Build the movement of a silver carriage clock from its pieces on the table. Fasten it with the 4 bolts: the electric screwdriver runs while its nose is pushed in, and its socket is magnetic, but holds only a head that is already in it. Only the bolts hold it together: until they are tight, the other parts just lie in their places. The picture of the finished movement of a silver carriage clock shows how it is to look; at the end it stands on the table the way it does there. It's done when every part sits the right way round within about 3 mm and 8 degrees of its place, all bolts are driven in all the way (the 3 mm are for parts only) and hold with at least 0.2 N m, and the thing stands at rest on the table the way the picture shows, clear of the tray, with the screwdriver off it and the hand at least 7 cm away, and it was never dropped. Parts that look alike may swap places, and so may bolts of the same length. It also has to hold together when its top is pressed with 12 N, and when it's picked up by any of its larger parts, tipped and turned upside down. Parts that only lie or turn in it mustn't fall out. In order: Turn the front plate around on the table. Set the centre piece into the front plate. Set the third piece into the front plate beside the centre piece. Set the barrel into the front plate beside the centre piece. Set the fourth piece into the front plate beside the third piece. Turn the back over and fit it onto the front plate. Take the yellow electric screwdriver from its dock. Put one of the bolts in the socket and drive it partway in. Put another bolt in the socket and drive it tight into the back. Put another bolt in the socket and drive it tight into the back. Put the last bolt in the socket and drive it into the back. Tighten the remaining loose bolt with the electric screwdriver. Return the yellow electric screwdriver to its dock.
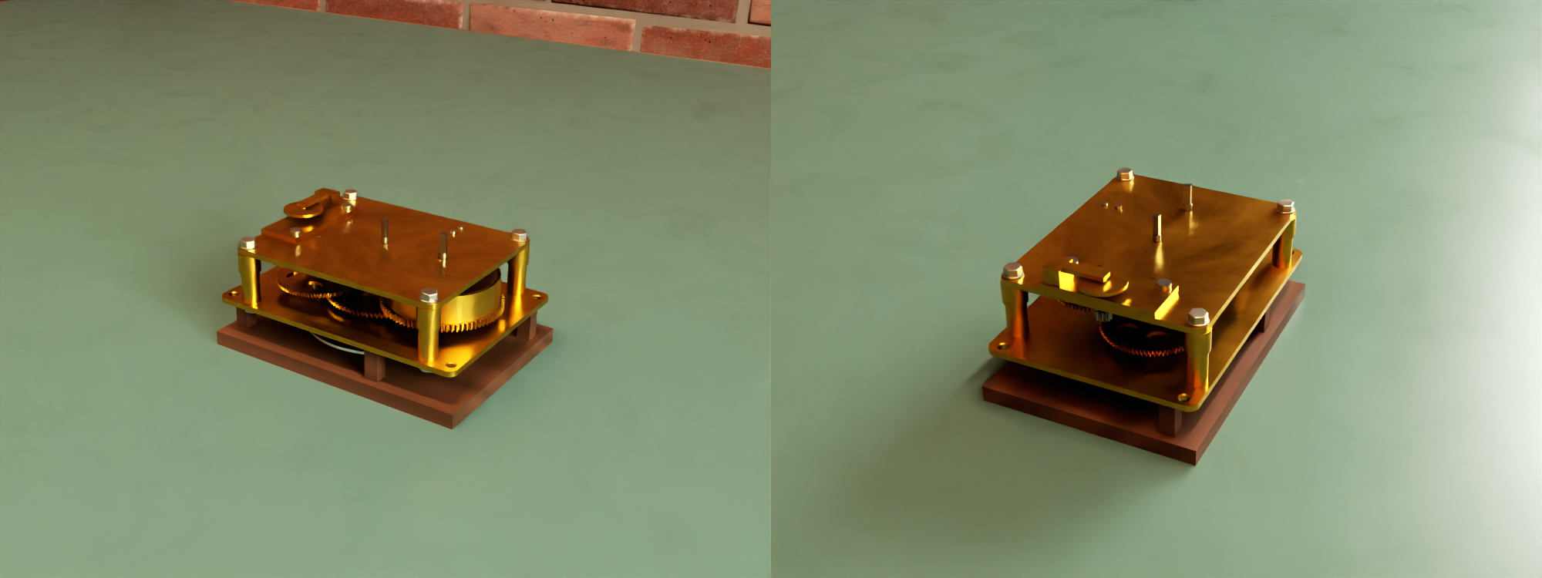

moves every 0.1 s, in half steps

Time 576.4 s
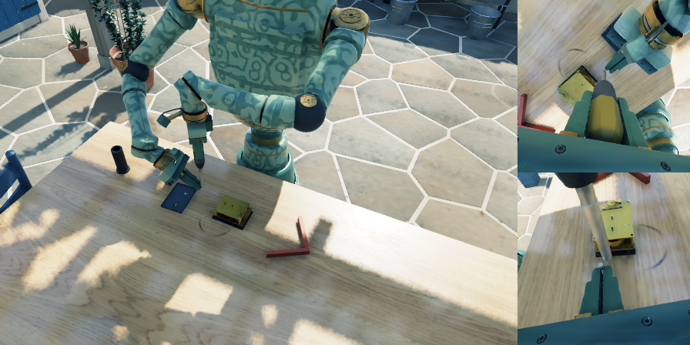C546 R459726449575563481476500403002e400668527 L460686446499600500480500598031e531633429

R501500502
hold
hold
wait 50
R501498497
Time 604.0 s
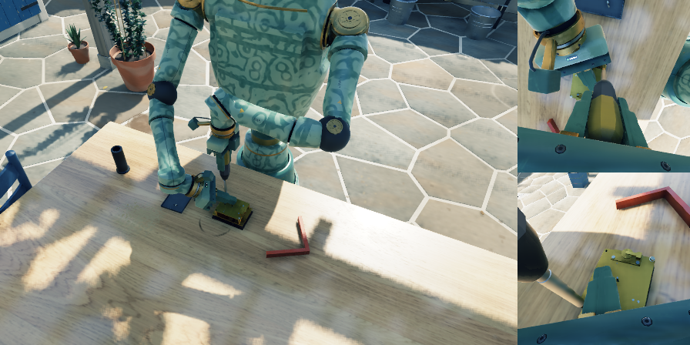C546 R487731439584554508510499401000e427672500 L478699447499600500541500591031e549649428

R498502501
L501508502
hold
hold
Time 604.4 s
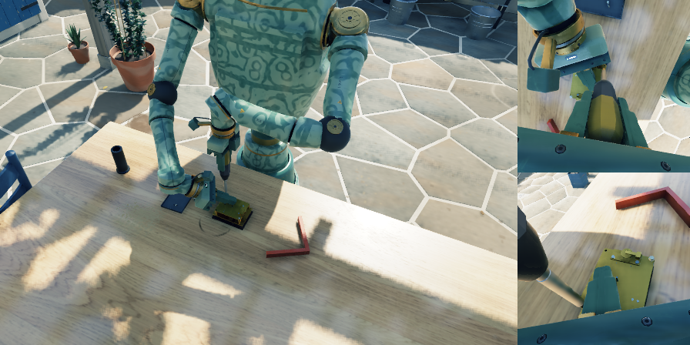C546 R487731439584554508510499401000e427672500 L478699447499600500541500591031e549649429

hold
hold
hold
L499508503
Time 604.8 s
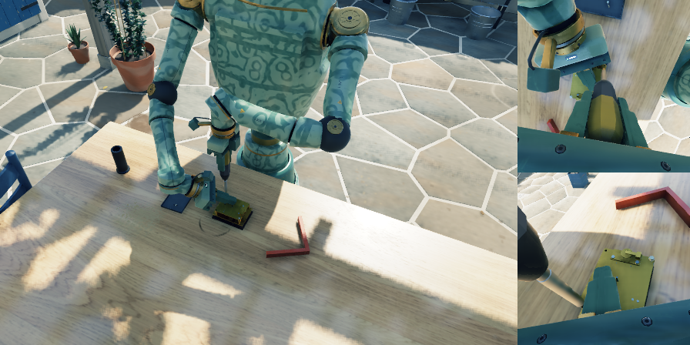C546 R487731439584554508510499401000e427672500 L478699447499600500541500591031e549649429

hold
L501508502
hold
hold
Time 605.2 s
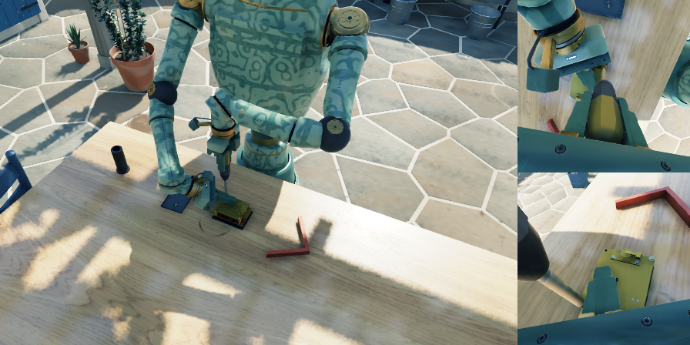C546 R487731439584554508510499401000e427672500 L479699447499600500541500591031e549649429

hold
hold
L499508503
hold
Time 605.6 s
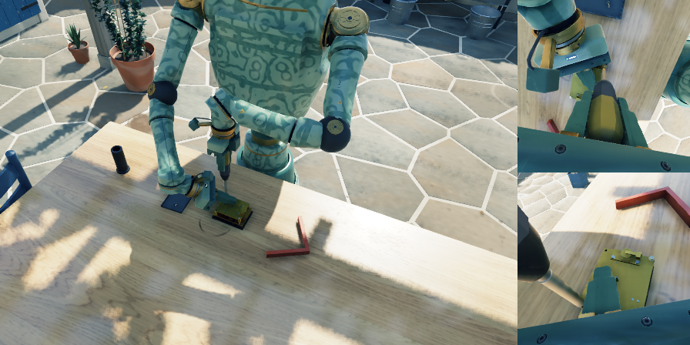C546 R487731439584554508510499401000e427672500 L479699447499600500541500591031e549649429

hold
L501508502
hold
hold
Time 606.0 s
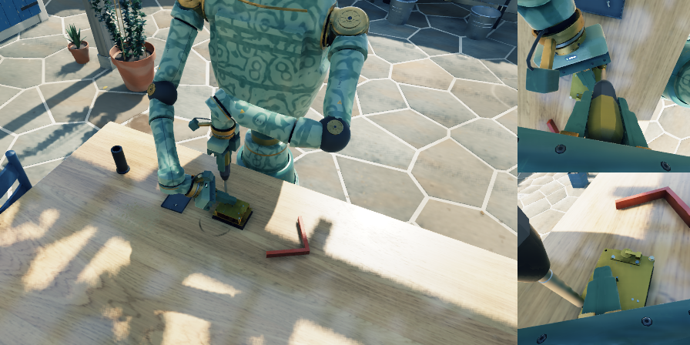C546 R487731439584554508510499401000e427672500 L479699447499600500541500591031e549650429

hold
L499508503
hold
hold
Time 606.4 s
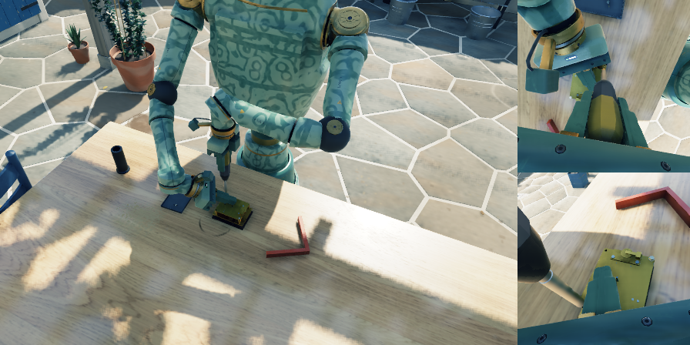C546 R487731439584554508510499401000e427672500 L478700447499600500541500591031e549650429

L501508502
hold
hold
hold
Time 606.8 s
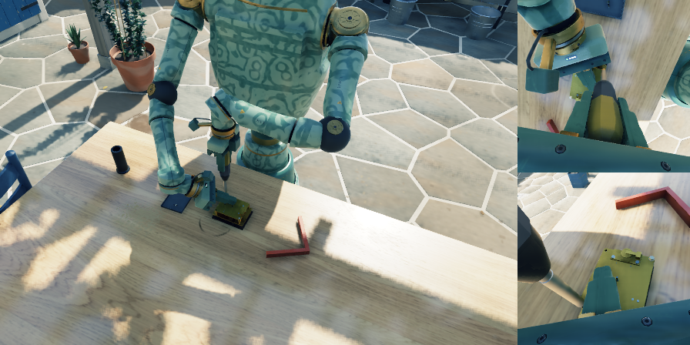C546 R487731439584554508510499401000e427672500 L478700447499600500541500591031e549650429

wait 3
L501506502
L501504502
L501502502
L501500502
L501498502
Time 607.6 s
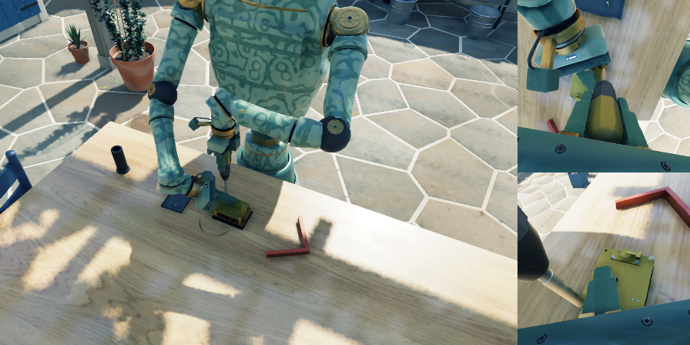C546 R487731439584554508510499401000e427672500 L478699447499600500541500591031e549649428

L499496503
L499492503
L498484501
L500472500
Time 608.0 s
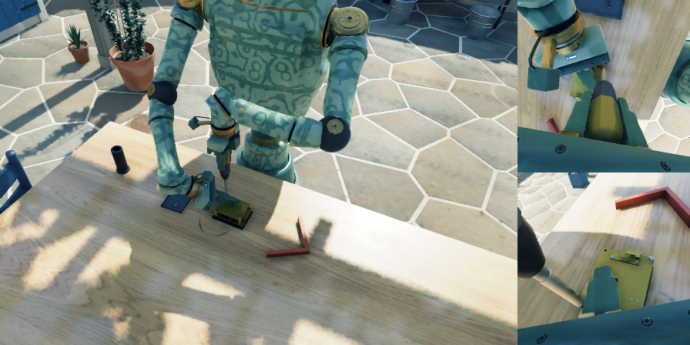C546 R487731439584554508510499401000e427672500 L478698447499600501541500591031e549648428

L500468500
L500474500
L500482500
hold
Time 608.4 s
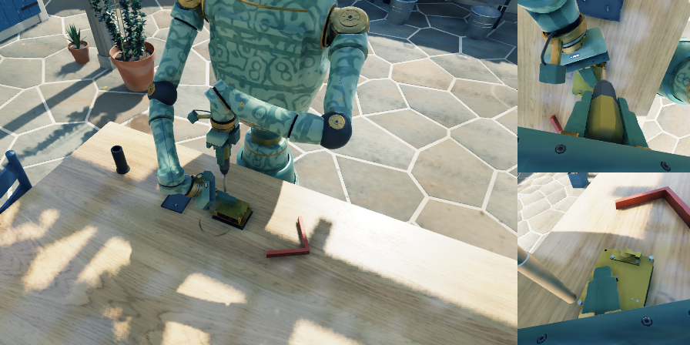C546 R487731439584554508510499401000e427672500 L478693447498600501541500591031e548644426

hold
hold
L501498502499500498500
hold
hold
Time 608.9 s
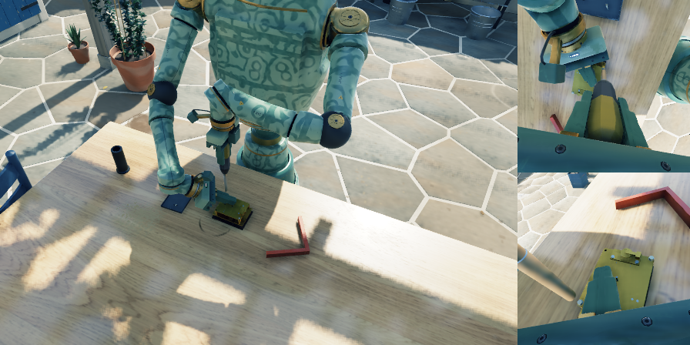C546 R487731439584554508510499401000e427672500 L478692447499600501541500591031e548644426

hold
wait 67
R501496502
R496486502
R479464498
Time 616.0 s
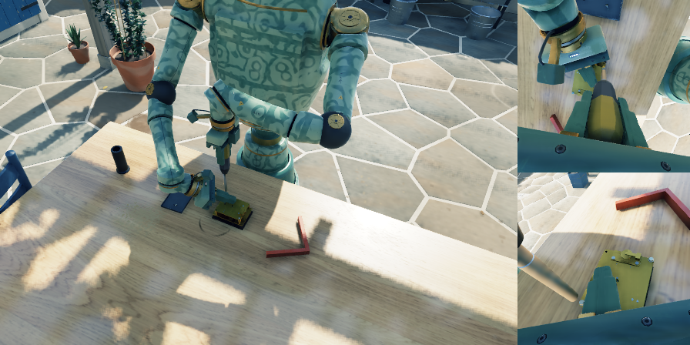C546 R487730439584554508510499401000e426671501 L478693447499600501541500591031e548644426

R460448498
R449440499496496500500
R447440500489492500500
R454456501476484504500
